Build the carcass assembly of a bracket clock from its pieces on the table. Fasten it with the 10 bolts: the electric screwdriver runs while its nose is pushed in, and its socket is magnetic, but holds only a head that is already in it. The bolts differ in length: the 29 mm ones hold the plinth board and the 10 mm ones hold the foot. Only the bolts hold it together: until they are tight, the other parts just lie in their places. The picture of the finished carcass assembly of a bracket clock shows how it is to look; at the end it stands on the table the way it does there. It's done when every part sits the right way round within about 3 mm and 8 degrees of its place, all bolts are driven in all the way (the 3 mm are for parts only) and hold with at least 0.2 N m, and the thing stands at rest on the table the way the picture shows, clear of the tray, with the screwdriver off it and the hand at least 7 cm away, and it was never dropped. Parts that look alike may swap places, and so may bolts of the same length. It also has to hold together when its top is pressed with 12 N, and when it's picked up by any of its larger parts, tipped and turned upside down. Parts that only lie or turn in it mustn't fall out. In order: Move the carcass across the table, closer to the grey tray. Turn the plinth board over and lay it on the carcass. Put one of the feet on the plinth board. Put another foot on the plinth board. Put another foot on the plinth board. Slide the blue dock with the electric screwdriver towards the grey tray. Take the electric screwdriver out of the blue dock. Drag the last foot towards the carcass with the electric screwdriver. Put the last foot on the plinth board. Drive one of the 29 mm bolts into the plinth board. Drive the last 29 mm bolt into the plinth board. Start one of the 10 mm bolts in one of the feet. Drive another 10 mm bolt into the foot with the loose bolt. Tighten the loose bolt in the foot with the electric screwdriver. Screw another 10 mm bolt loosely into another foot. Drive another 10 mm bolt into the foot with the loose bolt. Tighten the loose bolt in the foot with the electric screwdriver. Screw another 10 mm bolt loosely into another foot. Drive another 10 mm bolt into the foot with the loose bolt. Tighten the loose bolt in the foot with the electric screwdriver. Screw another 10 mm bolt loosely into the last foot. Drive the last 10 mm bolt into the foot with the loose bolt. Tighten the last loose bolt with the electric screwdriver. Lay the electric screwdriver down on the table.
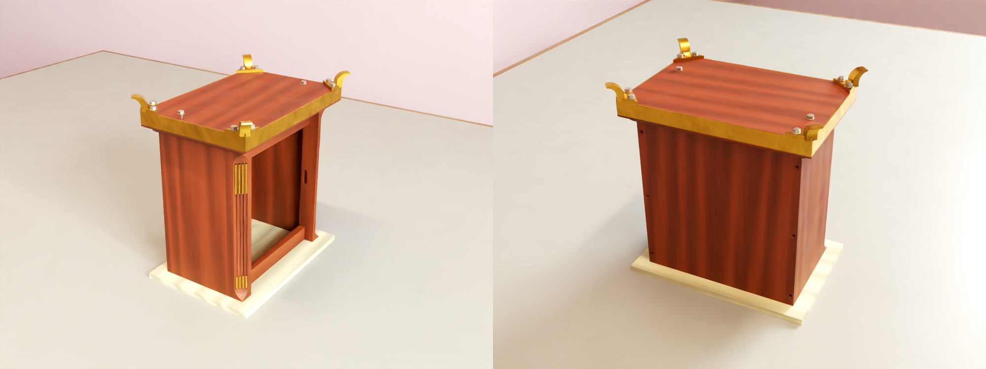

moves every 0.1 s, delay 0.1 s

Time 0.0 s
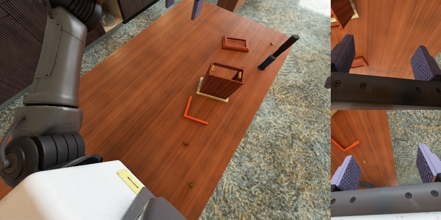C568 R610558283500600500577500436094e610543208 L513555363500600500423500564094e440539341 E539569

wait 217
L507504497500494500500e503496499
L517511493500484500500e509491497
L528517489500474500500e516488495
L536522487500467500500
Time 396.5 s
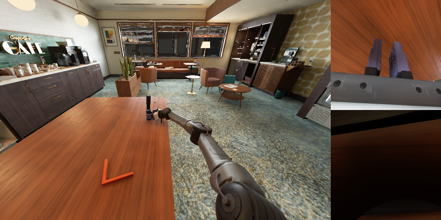C528 R461621452411529536462500407039e546600366 L357599188500600500570499428016e422554139 E426529

R492498481499491501500
R493498482499492500500
R494498484500491500500
R494498484500491500500
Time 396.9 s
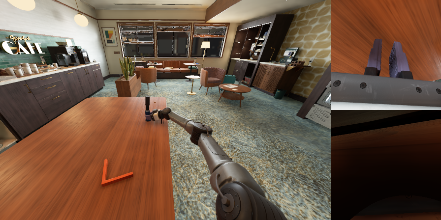C528 R460621447408529528471500404039e546600366 L357599188500600500570500428016e422554140 E426529

R494498484500491500500
R495498484500492500500
R496498487
hold
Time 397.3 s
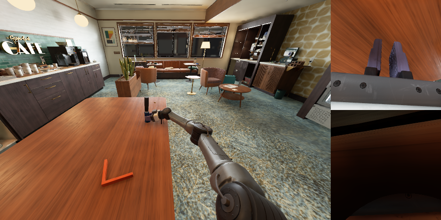C528 R459621444406529519480500402039e546600365 L357599188500600500570500428016e422554139 E426529

hold
R497498494
hold
hold
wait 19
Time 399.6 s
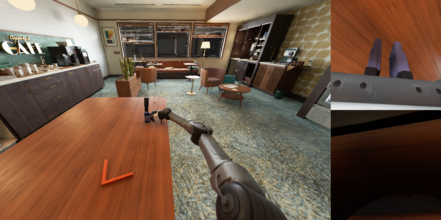C528 R459621443406529518481500402039e547600365 L357599188500600500570500428016e422554139 E426529

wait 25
R497498492500496500500
R496498489500494500500
R495498485499492500500
R494498481499491501500
R494498480500490501500
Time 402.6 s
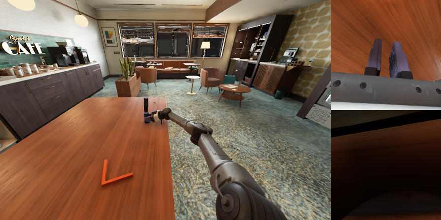C528 R459621440405529513486500401039e546600365 L357599188500600500570500428016e422554139 E426529

R494498481500490500500
R495498482500490500500
R495498481499490500500
R496498480499490501500
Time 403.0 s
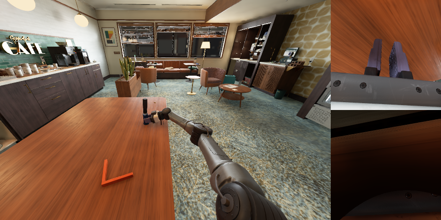C528 R458621435405530502498500400039e546601365 L357599188500600500570500428016e422554139 E426529

R497498480500490501500
R498498481500490500500
R500498482500490500500e498508498
R501498482499490500500e498508498
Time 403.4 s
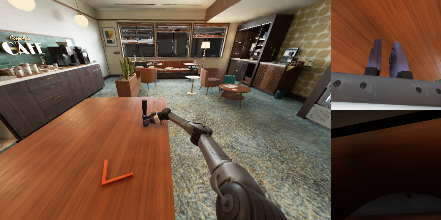C528 R457621430405530491509500400039e547601365 L357599188500600500570500428016e423554139 E426529

R501498481499490501500e500503500
R501498481500490500500
R502498482500490500500
R503498482500490500500
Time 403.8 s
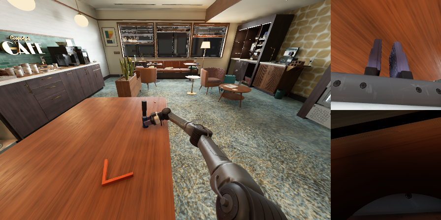C528 R458621424406530481520500402039e546603365 L357599188500600500570500428016e423554139 E426529

R504498482500490500500
R504498482500491500500e504498501
R504498482500492500500
R505498483500493500500
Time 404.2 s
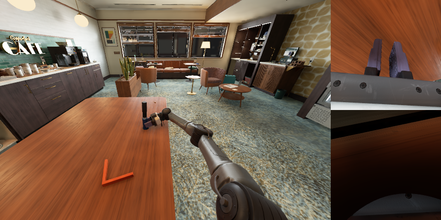C528 R459621419409529471530500405039e547603365 L357599188500600500570500428016e423554139 E426529

R505498483500494500500
R505498483499495500500
R505498482499495500500
R506498483500495500500e509504498
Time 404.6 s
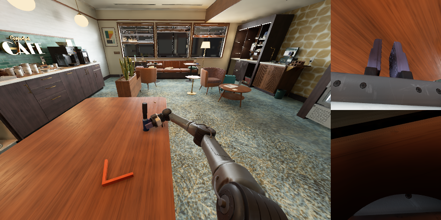C528 R461621414411529466535500406039e551602365 L357599188500600500570500428016e423554139 E426529

R506498484500495500500
R505498484500495500500
R505498483500495500500
R506498483500495500500
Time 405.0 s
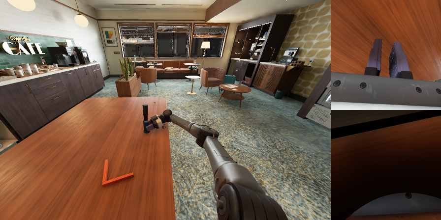C528 R462621410412530463539500408039e555604364 L357599188500600500570500428016e423554139 E426529

R506498484499495500500e507506498
R504498487
hold
hold
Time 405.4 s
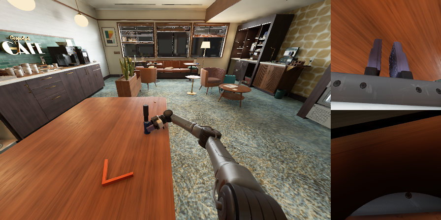C528 R464620406413530460542500409039e558604363 L357599188500600500570500428016e423554139 E426529

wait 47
R502498493
R503498491500496500500
R504498489500494500500
R506498486499492500500e499507498
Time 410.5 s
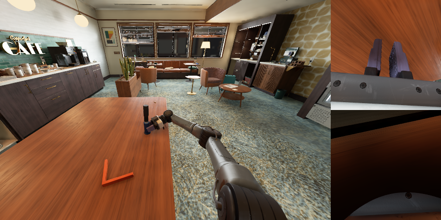C528 R464621406413530460542500409039e559605363 L357599188500600500570500428016e423554139 E426529

R507498485499492500500
R507498484500492500500
R508498484500492500500
R508498484500491500500
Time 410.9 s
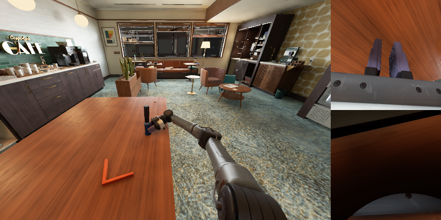C528 R466620402417530452550500413039e559606363 L357598188500600500570500428016e423554139 E426529

R509498484500491500500
R509498484500493500500
R510498484499494500500
R510498484e508509495
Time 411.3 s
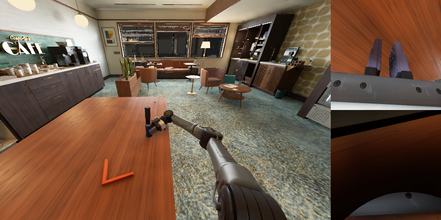C528 R468620398421530446557500418039e560606362 L357598188500600500570500428016e423554139 E426529

R510498486
R509498486
R509498486
R510498486
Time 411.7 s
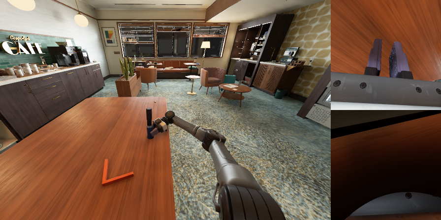C528 R471620393423530444559500419039e564609360 L357598188500600500570500428016e423554139 E426529

R510498486
R510498486
R510498486
R510498486
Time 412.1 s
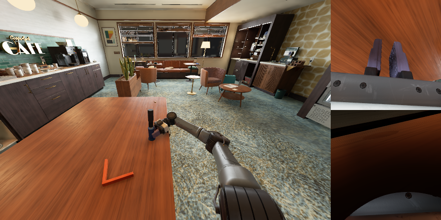C528 R474620390423530444559500419039e569611358 L357598188500600500570500428016e423554140 E426529

R510498486e511504494
R510498486
R510498486
R510498486
